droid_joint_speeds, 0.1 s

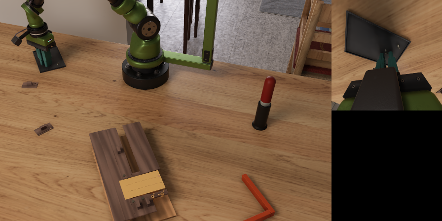R joints 48 37 -41 115 24 49 69, 56 -375 18, 0 0 -100, 24 97 0, 12. Camera 1050 395 856, -70 -21 -68, -29 96 1

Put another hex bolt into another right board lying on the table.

[0.02, 0.04, 0.03, -0.01, 0.04, -0.03, -0.01, 0.87]
